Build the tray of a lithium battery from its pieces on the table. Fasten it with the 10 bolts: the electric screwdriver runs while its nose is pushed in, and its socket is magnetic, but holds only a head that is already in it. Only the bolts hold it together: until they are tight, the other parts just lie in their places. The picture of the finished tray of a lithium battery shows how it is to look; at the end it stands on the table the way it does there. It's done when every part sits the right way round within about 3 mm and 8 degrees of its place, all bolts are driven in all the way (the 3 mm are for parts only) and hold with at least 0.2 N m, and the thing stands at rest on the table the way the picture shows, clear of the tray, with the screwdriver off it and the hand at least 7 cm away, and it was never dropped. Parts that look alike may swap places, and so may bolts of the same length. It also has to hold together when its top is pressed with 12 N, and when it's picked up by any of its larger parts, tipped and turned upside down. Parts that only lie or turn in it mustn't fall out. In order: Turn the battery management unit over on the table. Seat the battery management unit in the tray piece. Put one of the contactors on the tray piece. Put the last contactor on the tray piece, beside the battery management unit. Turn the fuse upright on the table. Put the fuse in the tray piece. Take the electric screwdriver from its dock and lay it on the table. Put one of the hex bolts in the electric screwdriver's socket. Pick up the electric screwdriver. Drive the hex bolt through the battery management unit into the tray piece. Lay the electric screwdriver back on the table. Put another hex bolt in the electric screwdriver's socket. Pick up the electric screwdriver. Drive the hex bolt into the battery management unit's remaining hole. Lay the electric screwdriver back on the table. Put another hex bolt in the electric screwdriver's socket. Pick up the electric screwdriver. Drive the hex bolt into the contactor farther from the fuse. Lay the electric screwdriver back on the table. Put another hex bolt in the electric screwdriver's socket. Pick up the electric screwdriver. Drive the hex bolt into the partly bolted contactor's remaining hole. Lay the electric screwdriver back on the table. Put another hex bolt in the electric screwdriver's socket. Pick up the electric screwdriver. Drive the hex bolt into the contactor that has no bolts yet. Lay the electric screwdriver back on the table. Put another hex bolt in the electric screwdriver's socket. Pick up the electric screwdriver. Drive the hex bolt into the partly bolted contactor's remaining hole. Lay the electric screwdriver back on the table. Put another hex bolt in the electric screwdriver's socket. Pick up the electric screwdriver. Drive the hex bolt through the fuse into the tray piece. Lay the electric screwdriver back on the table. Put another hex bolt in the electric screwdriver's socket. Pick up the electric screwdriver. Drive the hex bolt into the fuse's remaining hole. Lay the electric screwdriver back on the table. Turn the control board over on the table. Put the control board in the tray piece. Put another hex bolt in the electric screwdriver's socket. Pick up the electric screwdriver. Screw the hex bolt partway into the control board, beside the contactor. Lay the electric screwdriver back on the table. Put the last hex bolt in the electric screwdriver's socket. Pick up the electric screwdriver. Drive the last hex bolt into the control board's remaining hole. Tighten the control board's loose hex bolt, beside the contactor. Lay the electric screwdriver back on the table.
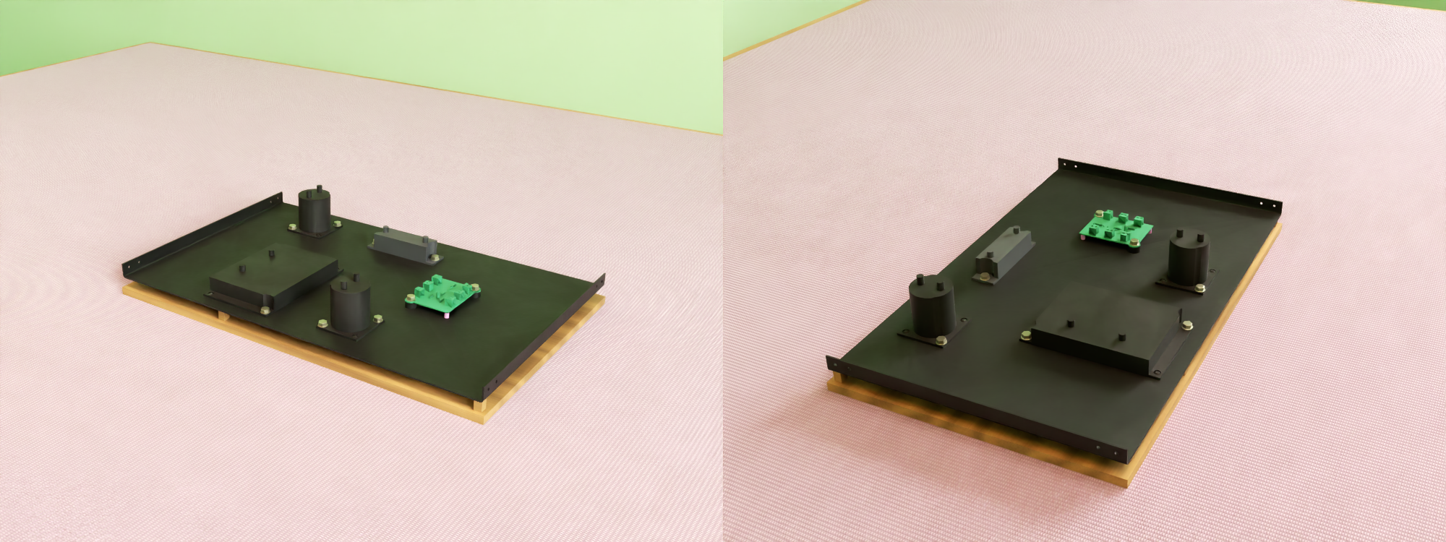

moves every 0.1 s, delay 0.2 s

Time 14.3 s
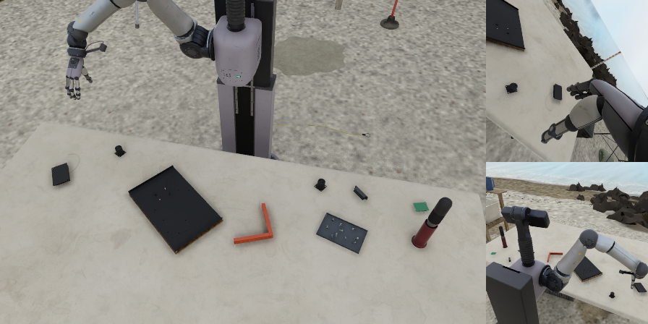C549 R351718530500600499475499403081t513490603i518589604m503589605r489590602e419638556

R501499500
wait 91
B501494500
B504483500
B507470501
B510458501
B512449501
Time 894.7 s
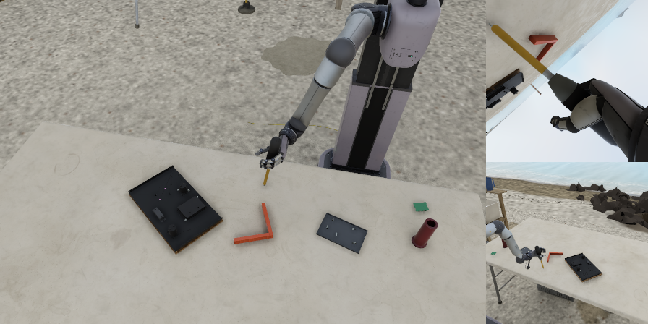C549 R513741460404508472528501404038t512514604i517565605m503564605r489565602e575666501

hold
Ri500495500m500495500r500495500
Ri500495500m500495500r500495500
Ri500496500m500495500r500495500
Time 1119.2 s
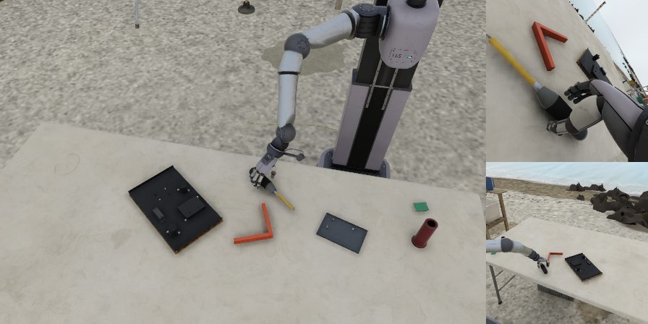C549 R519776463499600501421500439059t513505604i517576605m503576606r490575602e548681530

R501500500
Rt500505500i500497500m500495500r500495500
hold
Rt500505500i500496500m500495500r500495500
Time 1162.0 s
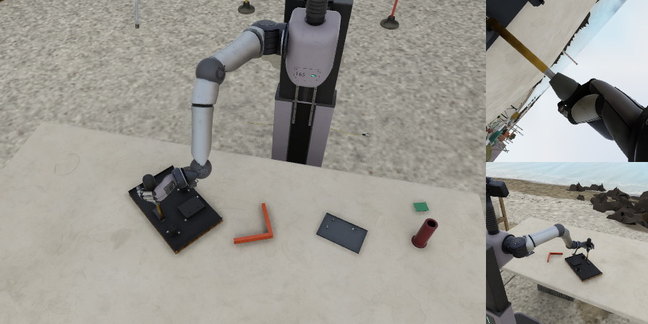C549 R419737425404517522477499403000t513537602i518542603m504538601r490541599e476671484

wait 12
R502499501
hold
R501500501
R501500501
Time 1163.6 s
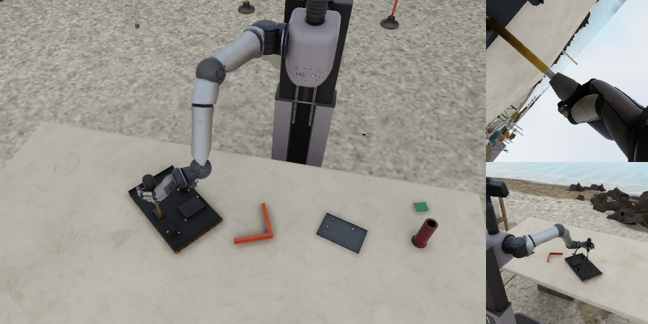C549 R419737425404517522477499403000t513537602i518542603m504538601r490541599e476671484

R501500501
hold
hold
hold
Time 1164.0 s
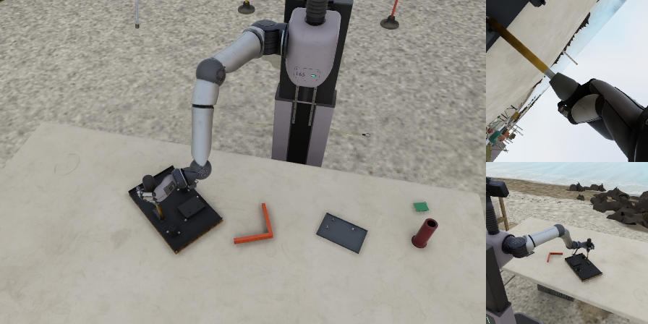C549 R418738425404517522477499403000t513537602i518542603m504538601r490541599e476671484

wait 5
R501499501
R501501501
R502504501
R502505501
R502505501
R501505501
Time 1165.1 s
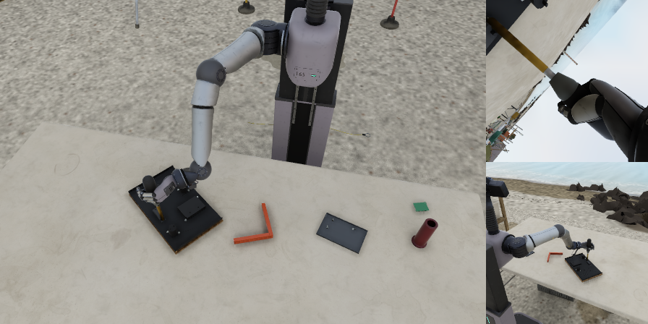C549 R418739425404517522477498403000t513537601i518542603m504538601r490541599e476673484

hold
hold
hold
R501503501
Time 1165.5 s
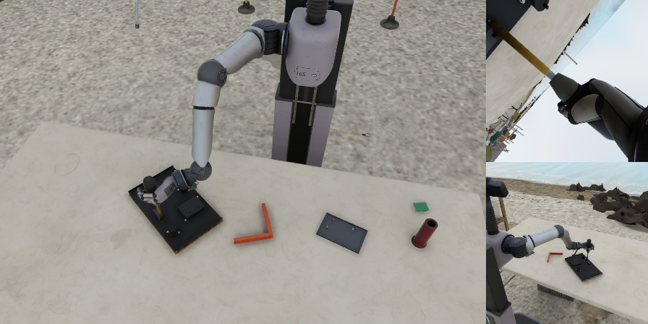C549 R418740425404518522477498403000t513537601i518541603m504538601r490541599e476673484

R501504501
hold
hold
hold
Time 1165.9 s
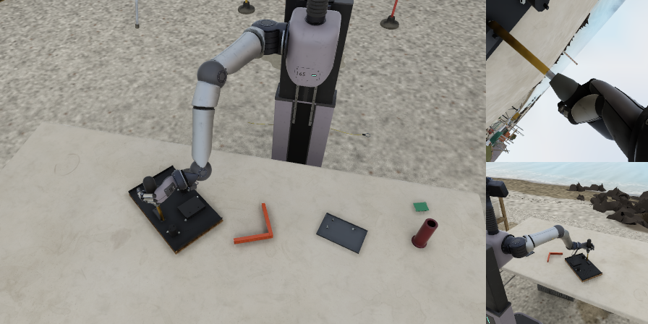C549 R418740425404518522477498403000t512537601i518541603m504538601r490541599e476674484

hold
R501504501
hold
hold
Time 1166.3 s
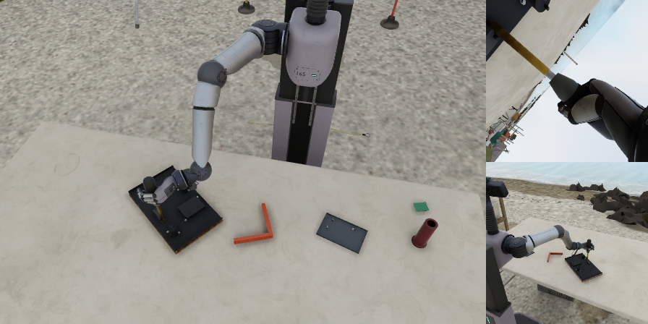C549 R418740425404518522477498403000t512537601i518541603m504538601r490541599e476674484

hold
R501504501
hold
hold
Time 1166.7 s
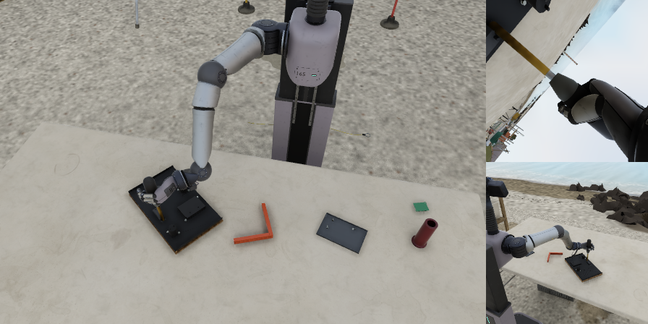C549 R418740425404518522477498403000t512537601i518541603m504538601r490541599e476674484

hold
hold
R501504501
hold
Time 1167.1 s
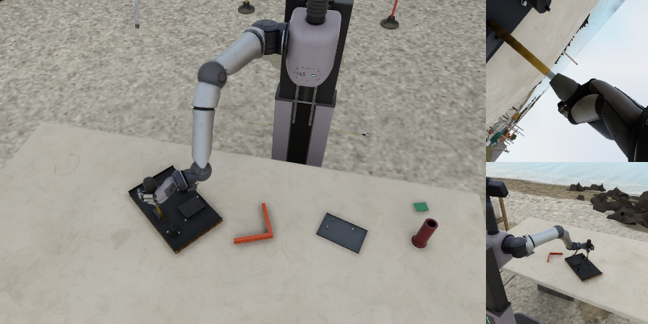C549 R418740425404518522477498403000t512537601i518541603m504538601r490541599e477674484

hold
hold
hold
hold
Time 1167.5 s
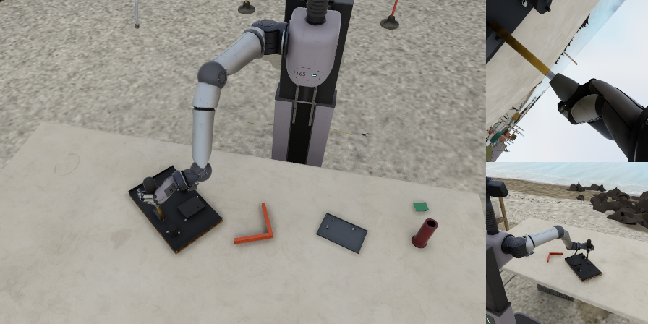C549 R418741425404518522477498403000t512537601i518541603m504538601r490541599e477674484

R501504501
hold
hold
hold
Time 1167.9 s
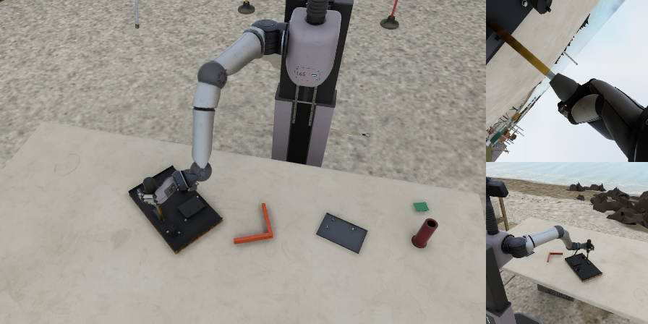C549 R418741425404518522477498403000t512537601i518541603m504538601r490541599e477674484

hold
hold
hold
R501504501
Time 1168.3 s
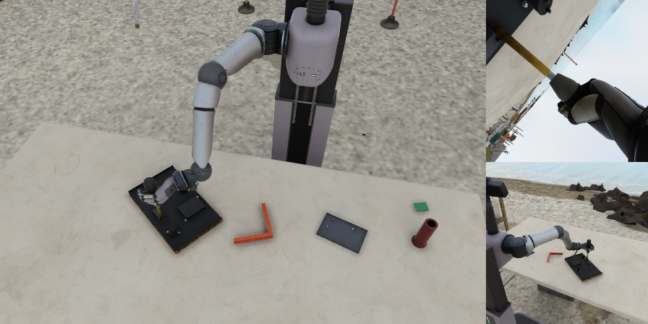C549 R418741425404518521478498403000t512537601i518541603m504538601r490541599e477674484

hold
hold
hold
hold
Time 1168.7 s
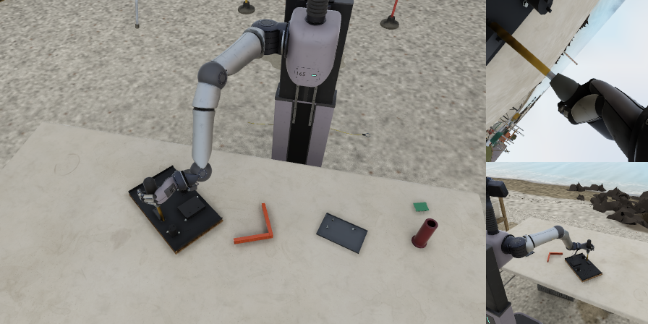C549 R418741425404518522477498403000t512537601i518541603m504538601r490541599e477675484

hold
hold
Re541497474
hold
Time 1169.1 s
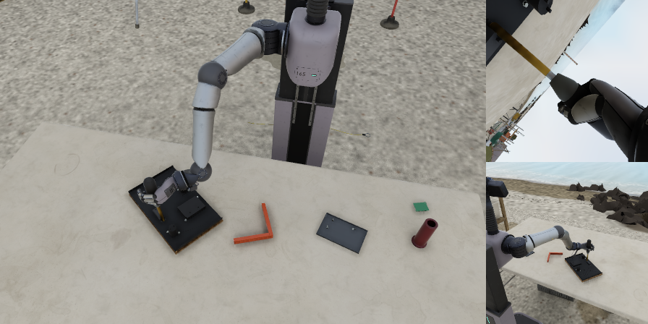C549 R418741425404518522477498403000t512537601i518541603m504538601r490541599e477675484

Rt506522489r500501501
hold
R500501501t507522489
R501498503r500499500
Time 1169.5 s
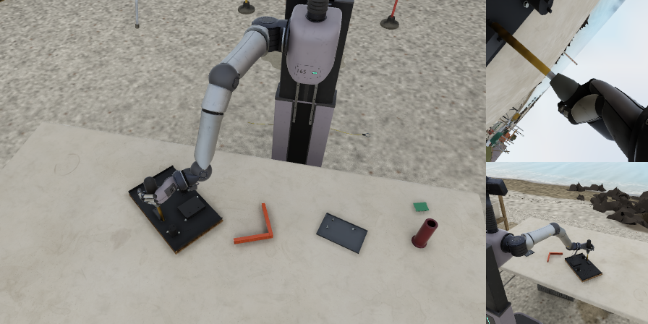C549 R419741425404518522478498403000t512537601i518541603m504538601r490541599e486673478

R502495502
R502492500
R501488501r500498499
R501482501
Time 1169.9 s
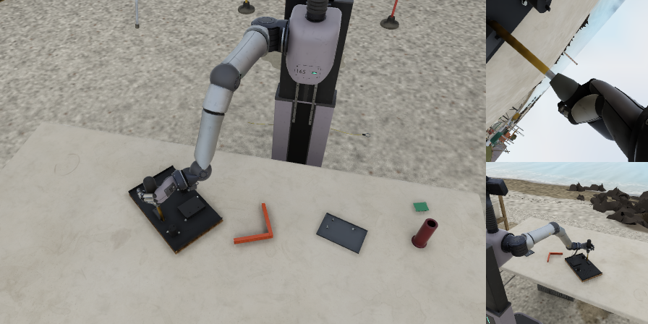C549 R419740425404518522478498403000t512537601i518541603m504538601r490541600e487671477

R501474502
R501470502
R500466501
R500465500
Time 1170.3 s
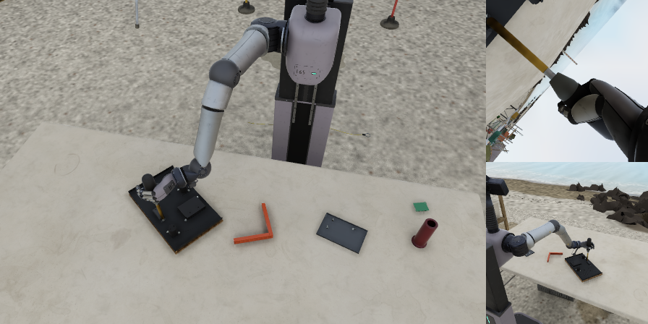C549 R418734425404517522478498403000t513537601i518541603m504538601r490540599e487664478

R501472500r500499500
hold
R502493501i498478487
Rr501498499
